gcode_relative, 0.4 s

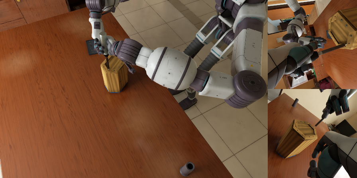R 755 -109 193, 17 2 -99, 37 93 8, 0, tips 24 43 133, 27 73 135, 9 54 93. L 832 42 340, 79 -44 -42, 52 85 8, 0, tips 84 -118 98, 31 -44 90, 7 -40 74. Base. Camera 962 710 1008, -26 -49 -83, -89 46 1

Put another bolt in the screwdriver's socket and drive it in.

T1 G91 G1 X-3.1 Y10.0 Z-11.2 A-1.0 B4.9 C-15.0 S0.0
T2 G91 G1 X0.0 Y0.0 Z0.0 A-0.1 B-0.2 C0.0 S0.0
